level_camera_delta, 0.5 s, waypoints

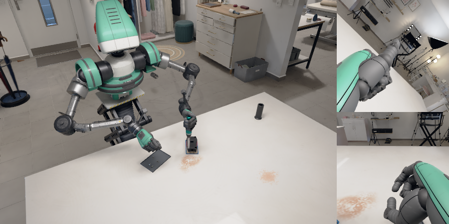R -72 859 903, 70 71 -5, 23 -29 -93, 3, tips 18 33 107, 18 60 108, 7 43 74, -10 40 66, -22 39 59. L 42 742 928, -55 2 -84, -83 4 55, 0, tips 66 -95 80, 22 -38 68, 5 -36 69, -11 -31 65, -27 -38 71. Base. Camera 1738, -2 58 82, 100 4 0

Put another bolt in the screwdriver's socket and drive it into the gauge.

R501500500500500500499t500500500i500500500m500500500r500500500l500500499 L501505501500500500500t498499500i500498496m500497496r500498495l500499499
